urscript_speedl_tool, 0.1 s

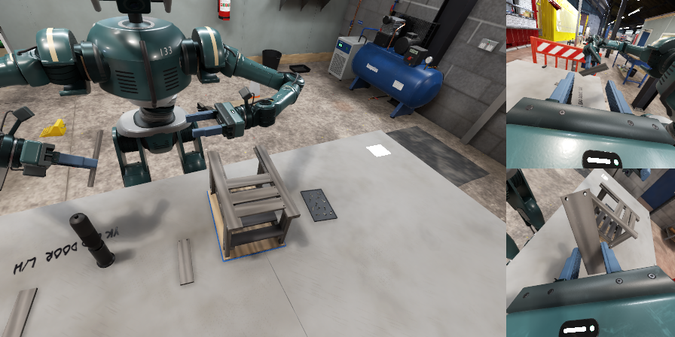R -358 438 434, 78 50 37, 62 -62 -48, 37. L -117 363 528, -91 0 -42, -42 0 91, 58. Base. Camera 735, 7 69 72, 99 -10 0

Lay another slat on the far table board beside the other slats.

speedl(in_tool([0.141, 0.141, 0.107, -0.43, 0.54, 1.06]), a=5) # right
rq_move(182) # right
speedl(in_tool([0.000, 0.000, 0.000, 0.00, 0.00, 0.00]), a=5) # left
rq_move(120) # left
set_base([0.000, 0.000, 0.00])
